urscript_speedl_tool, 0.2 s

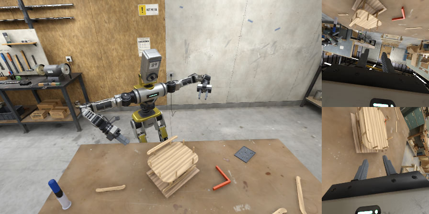R -234 648 688, 74 65 -19, 49 -70 -52, 42. L 300 549 1049, -30 42 -85, 94 0 -33, 36. Base. Camera 944, -2 51 86, 100 4 0

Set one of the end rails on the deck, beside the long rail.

speedl(in_tool([-0.199, -0.096, 0.079, 0.61, -0.38, 0.86]), a=5) # right
rq_move(157) # right
speedl(in_tool([0.000, 0.000, 0.000, 0.00, 0.00, 0.00]), a=5) # left
rq_move(171) # left
set_base([0.000, 0.000, 0.00])
